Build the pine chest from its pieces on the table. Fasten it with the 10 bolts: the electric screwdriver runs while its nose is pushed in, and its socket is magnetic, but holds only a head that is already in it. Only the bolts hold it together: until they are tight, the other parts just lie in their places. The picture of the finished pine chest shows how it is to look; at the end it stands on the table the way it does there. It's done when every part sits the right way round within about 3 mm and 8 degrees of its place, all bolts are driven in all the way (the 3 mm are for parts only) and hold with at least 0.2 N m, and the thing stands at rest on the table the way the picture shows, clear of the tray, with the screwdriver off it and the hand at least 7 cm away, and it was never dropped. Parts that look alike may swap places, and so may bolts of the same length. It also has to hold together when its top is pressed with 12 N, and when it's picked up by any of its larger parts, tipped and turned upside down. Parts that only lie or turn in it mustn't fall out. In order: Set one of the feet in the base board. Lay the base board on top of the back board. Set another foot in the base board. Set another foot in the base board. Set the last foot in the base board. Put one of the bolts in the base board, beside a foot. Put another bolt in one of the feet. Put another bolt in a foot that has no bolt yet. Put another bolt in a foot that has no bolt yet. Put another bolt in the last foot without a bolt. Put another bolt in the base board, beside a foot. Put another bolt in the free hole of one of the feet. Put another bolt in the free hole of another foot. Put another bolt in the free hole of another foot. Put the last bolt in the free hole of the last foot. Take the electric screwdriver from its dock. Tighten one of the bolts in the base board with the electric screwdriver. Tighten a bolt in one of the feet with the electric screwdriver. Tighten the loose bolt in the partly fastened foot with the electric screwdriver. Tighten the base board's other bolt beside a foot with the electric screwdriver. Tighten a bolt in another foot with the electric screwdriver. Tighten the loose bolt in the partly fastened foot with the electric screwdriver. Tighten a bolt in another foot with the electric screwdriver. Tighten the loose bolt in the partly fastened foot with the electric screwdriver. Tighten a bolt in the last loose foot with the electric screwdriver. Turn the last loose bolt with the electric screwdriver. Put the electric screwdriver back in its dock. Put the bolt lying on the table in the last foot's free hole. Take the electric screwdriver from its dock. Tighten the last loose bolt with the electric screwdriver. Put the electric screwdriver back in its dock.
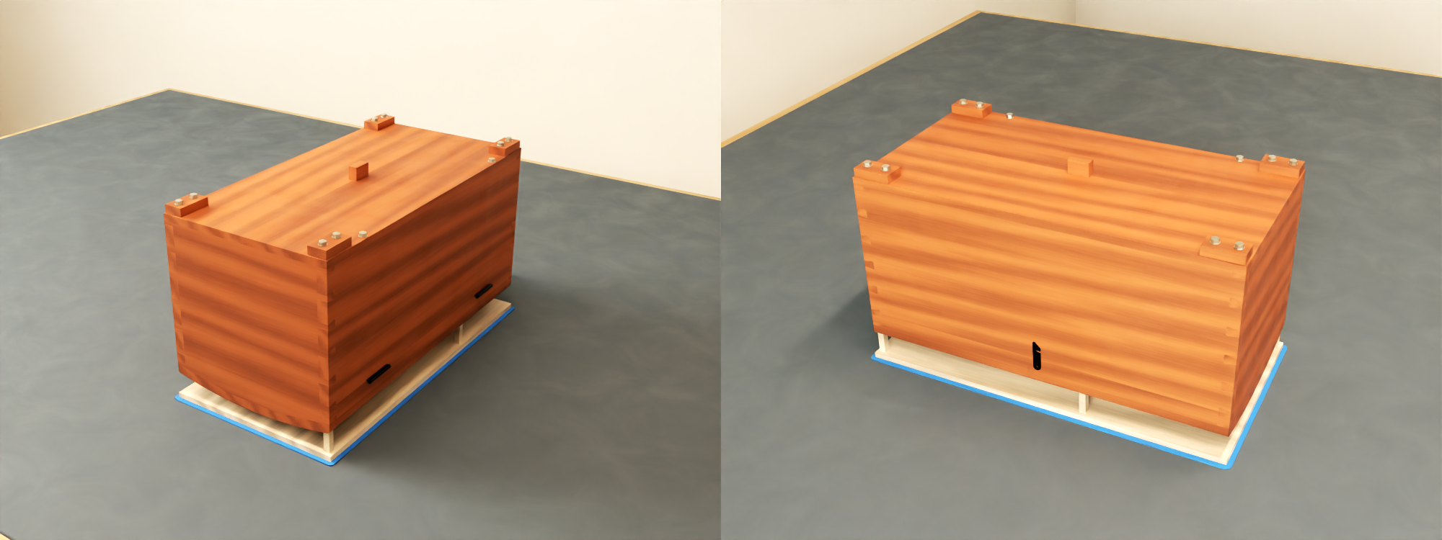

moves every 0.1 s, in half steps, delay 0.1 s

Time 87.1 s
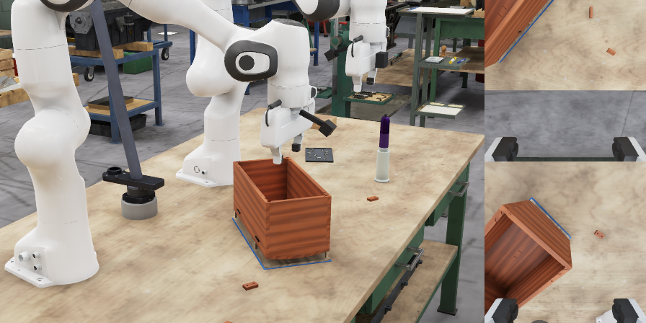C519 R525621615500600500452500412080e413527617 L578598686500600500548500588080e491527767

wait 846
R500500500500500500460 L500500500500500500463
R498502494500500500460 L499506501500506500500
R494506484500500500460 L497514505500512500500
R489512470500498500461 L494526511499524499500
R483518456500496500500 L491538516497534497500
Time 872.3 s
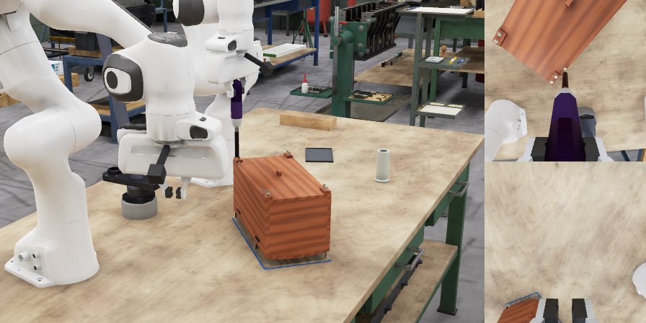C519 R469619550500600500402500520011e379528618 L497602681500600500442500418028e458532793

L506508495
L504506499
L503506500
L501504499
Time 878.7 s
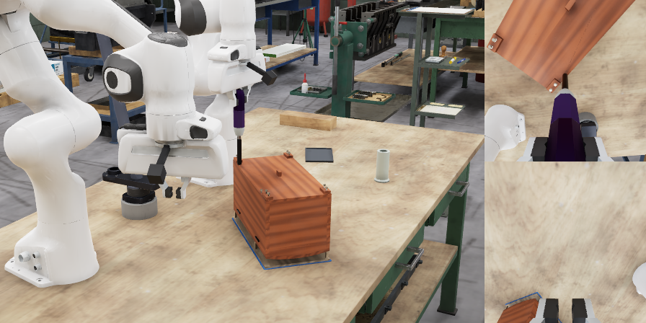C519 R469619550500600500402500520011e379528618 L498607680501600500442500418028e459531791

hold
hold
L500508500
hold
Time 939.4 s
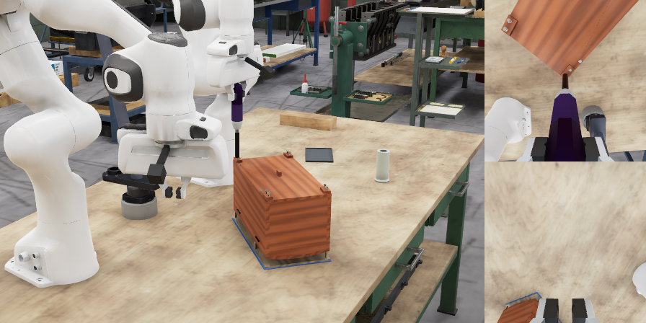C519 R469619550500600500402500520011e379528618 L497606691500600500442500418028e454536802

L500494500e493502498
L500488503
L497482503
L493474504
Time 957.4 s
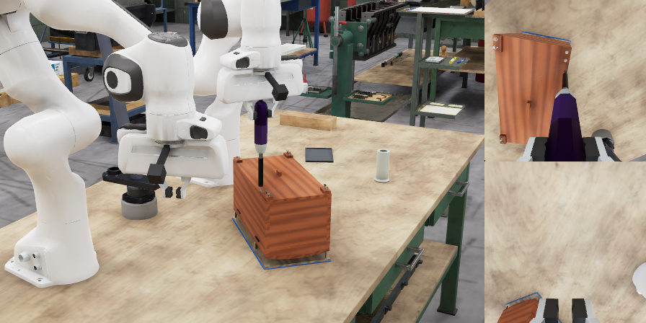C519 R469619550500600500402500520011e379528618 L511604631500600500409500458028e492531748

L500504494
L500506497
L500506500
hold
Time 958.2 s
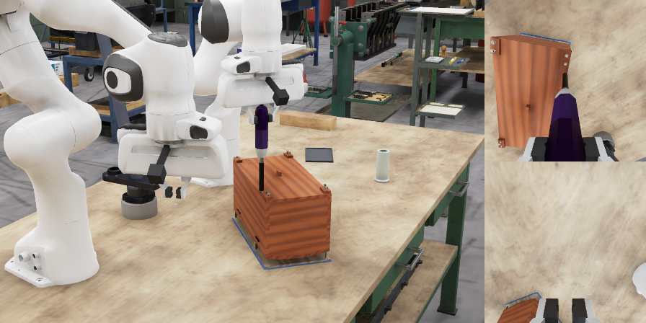C519 R469619550500600500402500520011e379528618 L511606630500600500409500458028e493531747

hold
hold
hold
hold
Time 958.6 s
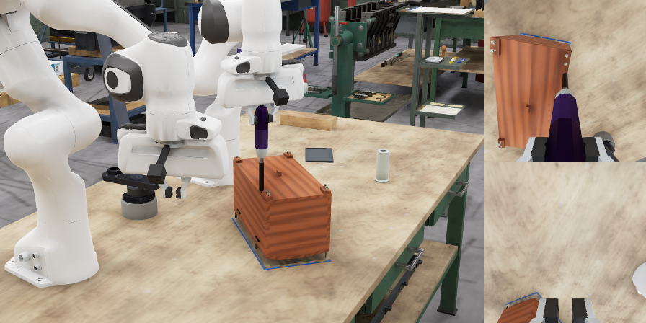C519 R469619550500600500402500520011e379528618 L511606630500600500409500458028e493531747

hold
hold
hold
hold
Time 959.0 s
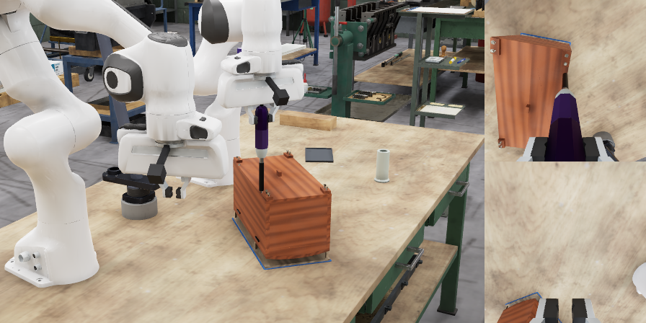C519 R469619550500600500402500520011e379528618 L511606630500600500409500458028e493531747

hold
hold
L500500500
L500502500
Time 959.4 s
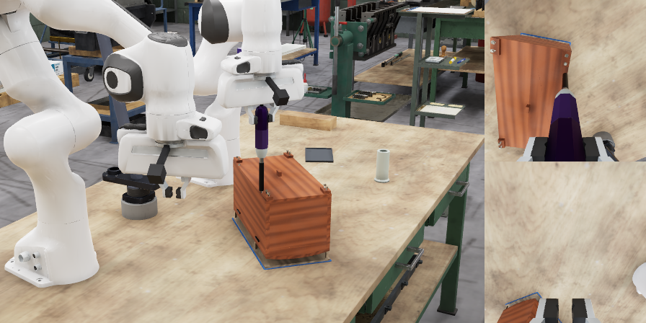C519 R469619550500600500402500520011e379528618 L511606630500600500409500458028e493531747

L500506500
L500508500
L500510500
L500510500
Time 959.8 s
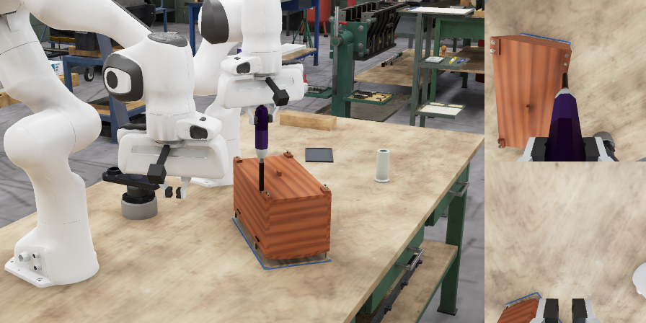C519 R469619550500600500402500520011e379528618 L511606630500600500409500458028e493531747

L500510500
hold
hold
hold
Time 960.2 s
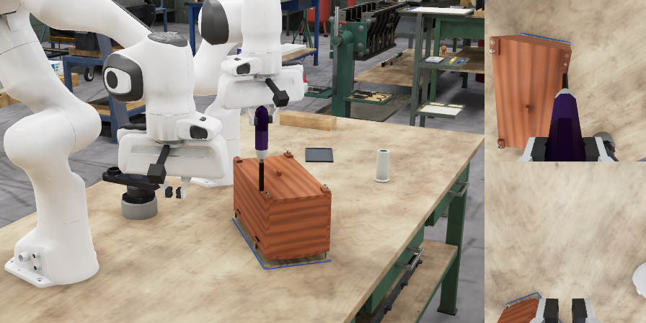C519 R469619550500600500402500520011e379528618 L511606630500600500409500458028e493531746

L500510500
hold
hold
hold
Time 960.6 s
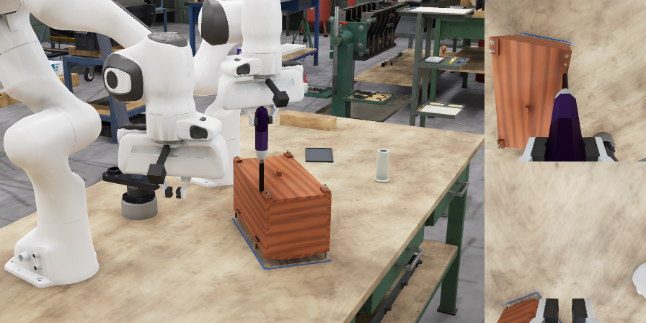C519 R469619550500600500402500520011e379528618 L511607630500600500409500458028e493531746

hold
hold
hold
hold
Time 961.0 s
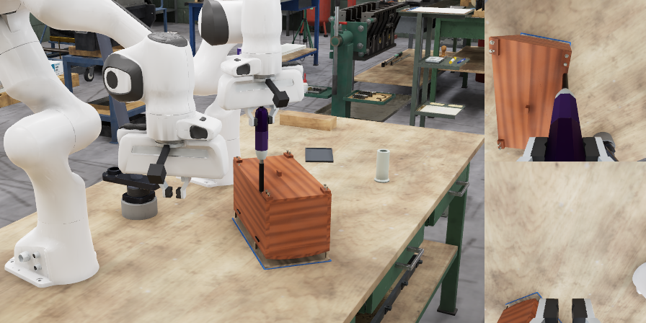C519 R469619550500600500402500520011e379528618 L511607630500600500409500458028e493531746

L500508500
hold
hold
L500508500
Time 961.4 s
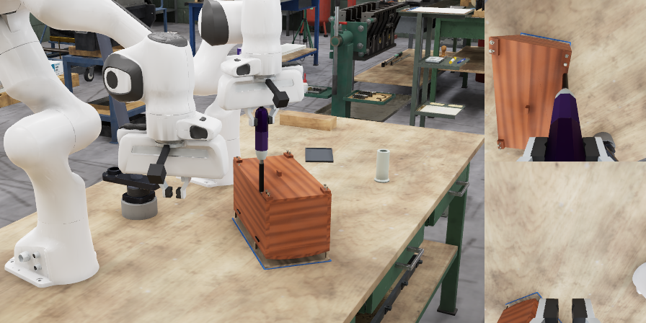C519 R469619550500600500402500520011e379528618 L511607630500600500409500458028e493532746

hold
L500510500
hold
hold
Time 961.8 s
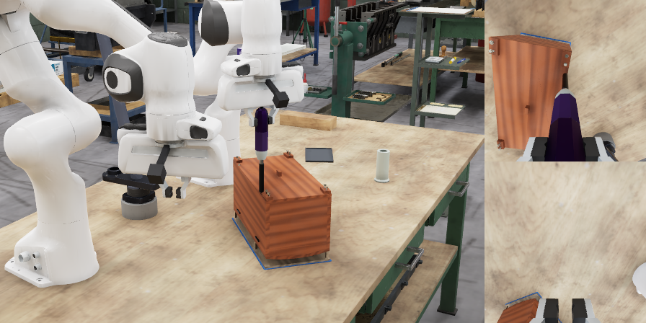C519 R469619550500600500402500520011e379528618 L511607630500600500409500458028e493532746

hold
hold
hold
L500510500
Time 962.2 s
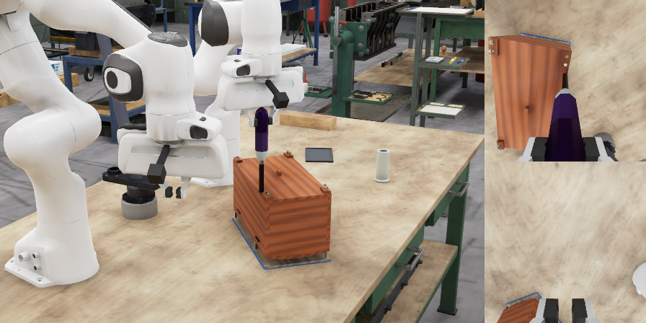C519 R469619550500600500402500520011e379528618 L511607630500600500409500458028e493532746

hold
hold
hold
hold
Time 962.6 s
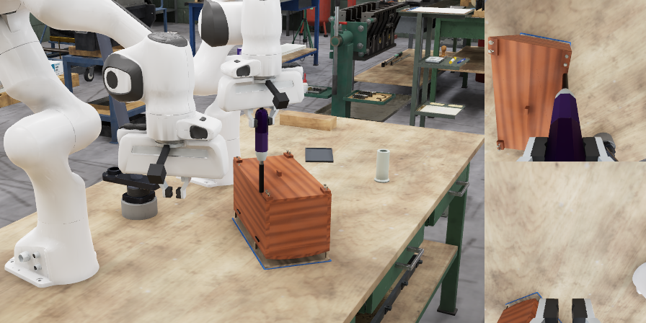C519 R469619550500600500402500520011e379528618 L511607630500600500409500458028e493532746

hold
hold
hold
L500510500
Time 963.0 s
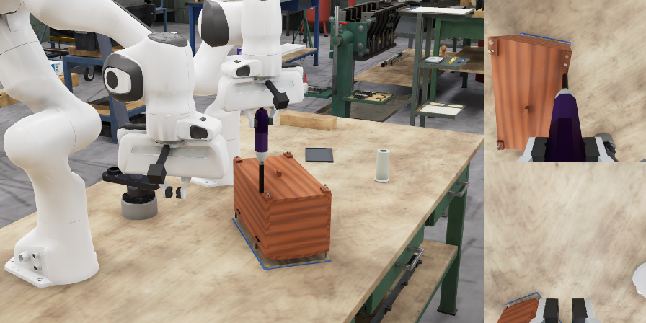C519 R469619550500600500402500520011e379528618 L511608630500600500410500457028e493532746

hold
hold
hold
hold
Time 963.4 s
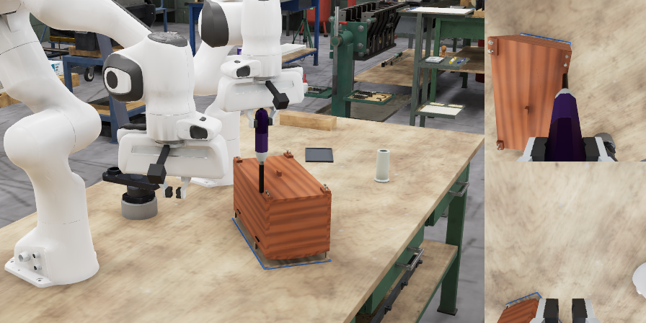C519 R469619550500600500402500520011e379528618 L511608630500600500409500458028e493532746

hold
hold
hold
hold
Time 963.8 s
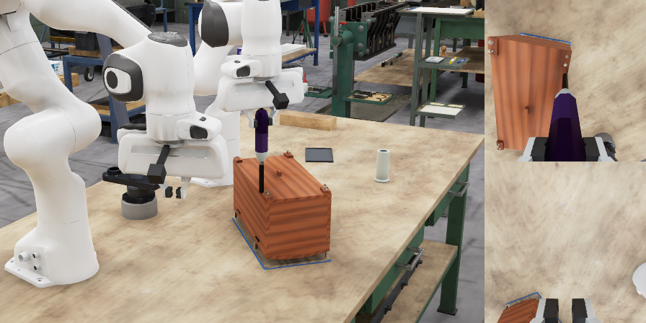C519 R469619550500600500402500520011e379528618 L511608630500600500409500458028e493532746

hold
hold
hold
L500502500
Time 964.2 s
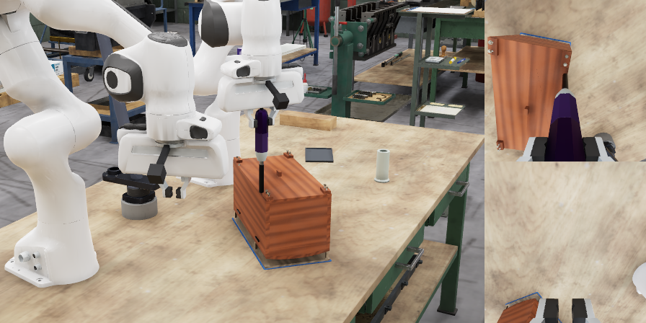C519 R469619550500600500402500520011e379528618 L511608630500600500409500458028e493532746

L500498500
L500504500
L500512500
L500512500
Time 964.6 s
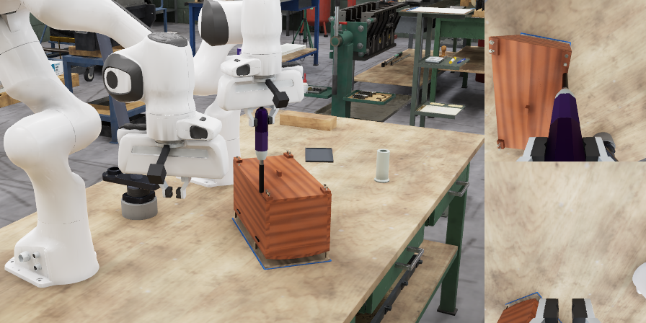C519 R469619550500600500402500520011e379528618 L511607630500600500409500458028e493532746

hold
L500506500
L500502500
L500496500
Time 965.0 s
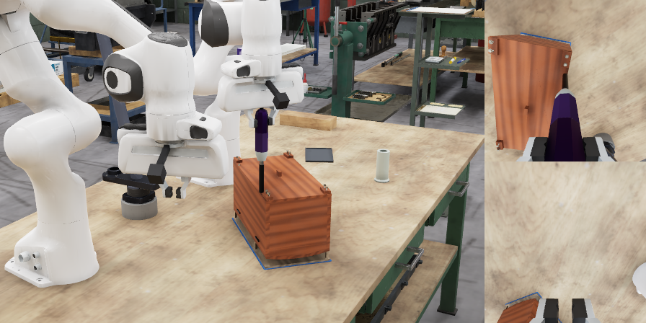C519 R469619550500600500402500520011e379528618 L511607630500600500409500458029e493532746

L500486500
L500478497
L503470492
L508476485
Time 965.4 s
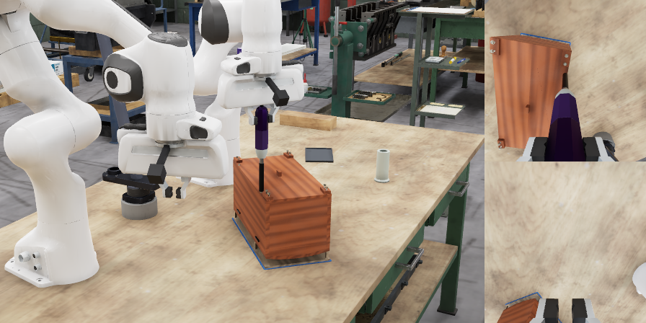C519 R469619550500600500402500520011e379528618 L511604629500600500409500458029e493531747

L511486477
L512490471
L512492471
L508494476
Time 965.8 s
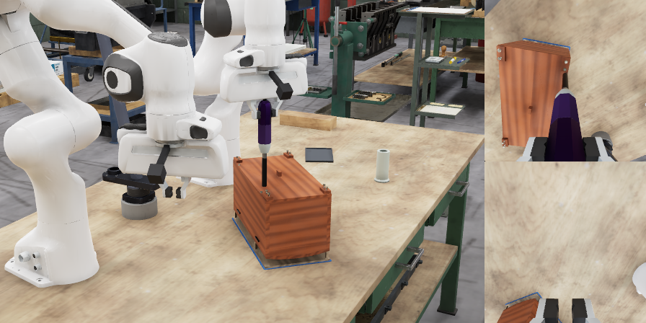C519 R469619550500600500402500520011e379528618 L514601624500600500409500458029e496534742

L507496483
hold
hold
hold
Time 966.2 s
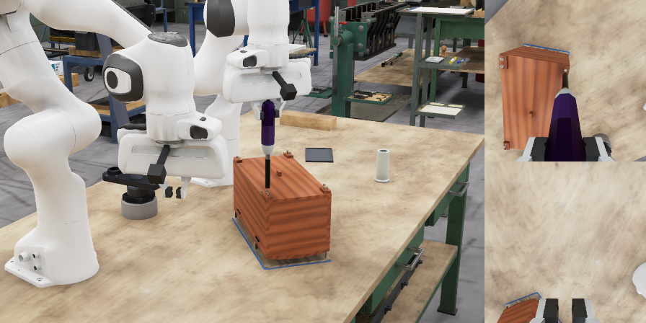C519 R469619550500600500402500520011e379528618 L515601622500600500409500458029e497535740

hold
hold
hold
hold
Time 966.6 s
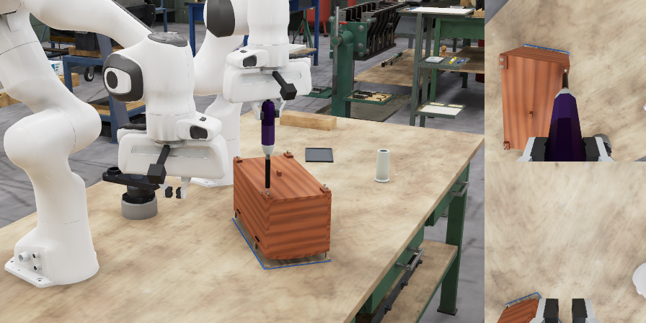C519 R469619550500600500402500520011e379528618 L515601622500600500409500458029e497535740

hold
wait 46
L500500497
L502500496
L502502493
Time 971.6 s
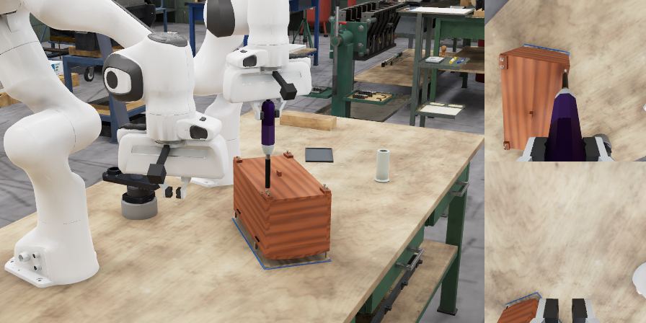C519 R469619550500600500402500520011e379528618 L515601621500600500409500458029e497535739

L502504493
L503508495
L502506496
L500504497
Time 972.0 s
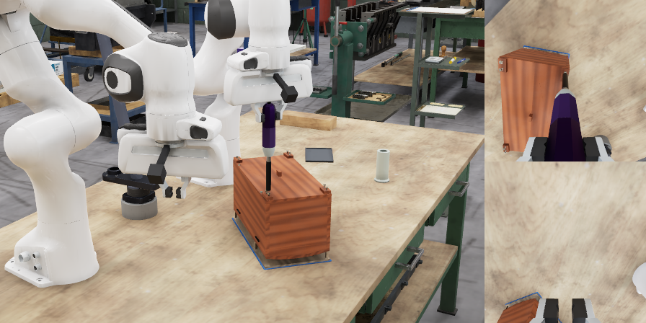C519 R469619550500600500402500520011e379528618 L515602620500600500409500458029e498536738

L500504500
L500504500
L500502500
L500502500
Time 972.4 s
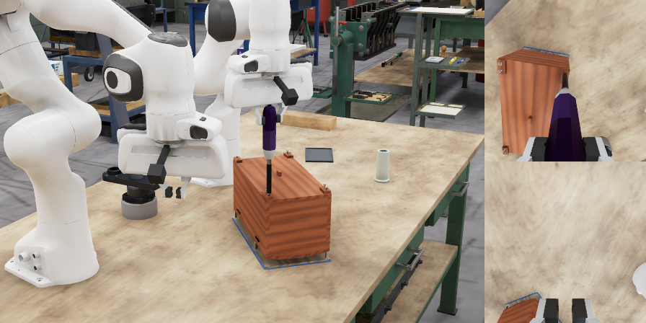C519 R469619550500600500402500520011e379528618 L515603620500600500409500458029e498536738

hold
hold
hold
hold
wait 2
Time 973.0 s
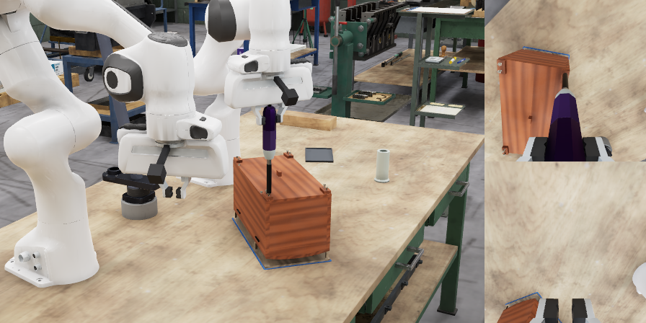C519 R469619550500600500402500520011e379528618 L515603620500600500409500458029e498536738

hold
hold
hold
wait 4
L501502501
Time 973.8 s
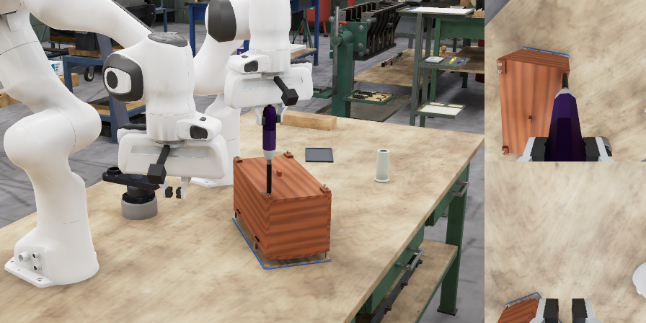C519 R469619550500600500402500520011e379528618 L515603620500600500409500458029e498536738

hold
L500502503
L497502503
L497502500
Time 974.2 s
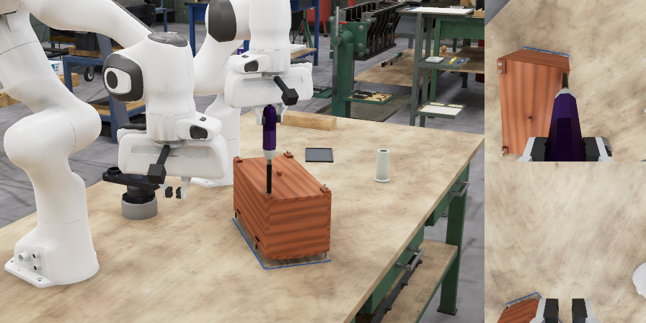C519 R469619550500600500402500520011e379528618 L515604620500600499409500458029e498536739

L499502496
L502502496
hold
hold
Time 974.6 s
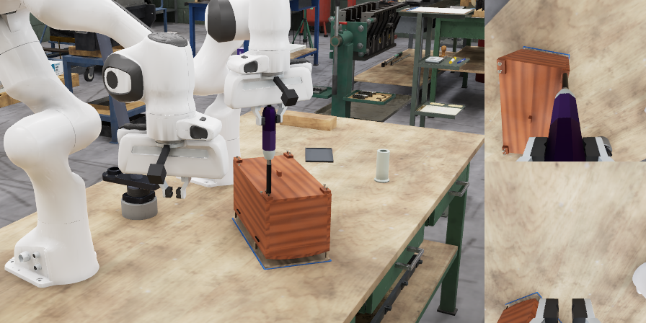C519 R469619550500600500402500520011e379528618 L515603620500600500409500458029e498536738

L501502501
L501504501
L500506500
L500510500
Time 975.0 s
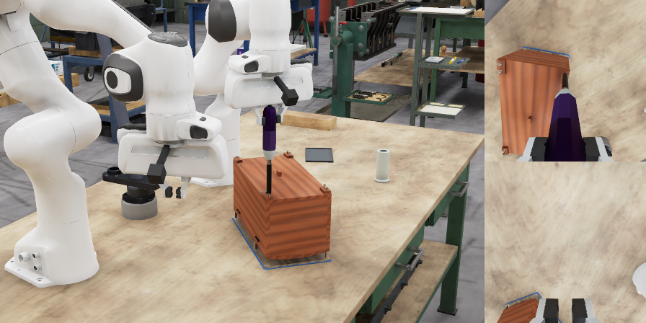C519 R469619550500600500402500520011e379528618 L515604620500600500409500458029e498536738

L500510500
L500510500
L500510500
hold
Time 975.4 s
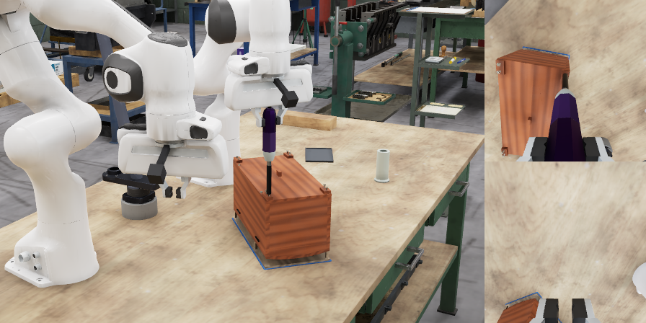C519 R469619550500600500402500520011e379528618 L515605620500600500409500458029e498536738

hold
hold
L501508499
hold
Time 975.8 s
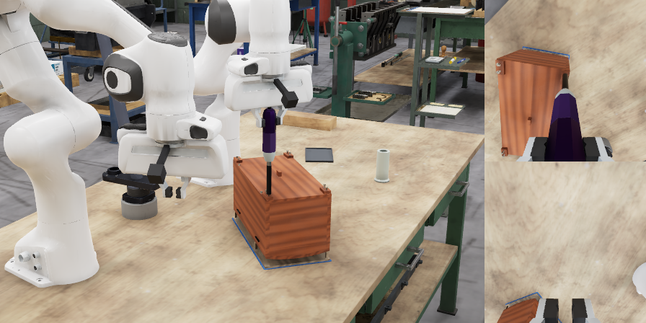C519 R469619550500600500402500520011e379528618 L515605620500600500409500458029e498536738

L500508500
hold
L500508500
hold
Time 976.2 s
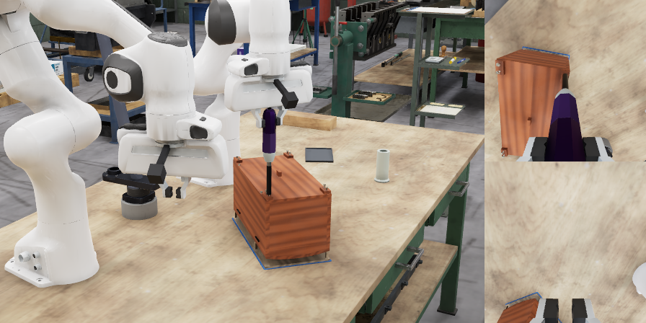C519 R469619550500600500402500520011e379528618 L515605620500600500409500458029e498536738

hold
L500508500
hold
hold
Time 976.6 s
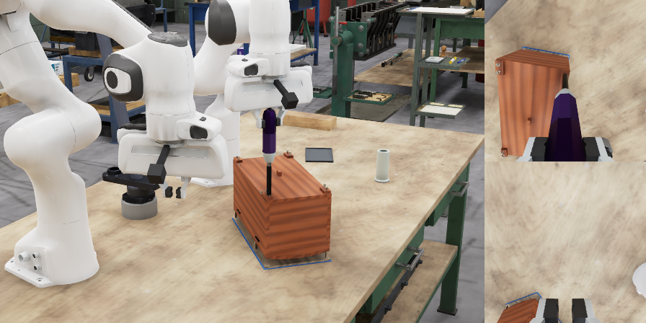C519 R469619550500600500402500520011e379528618 L515605620500600500409500458029e498536738

hold
L501508499
hold
hold
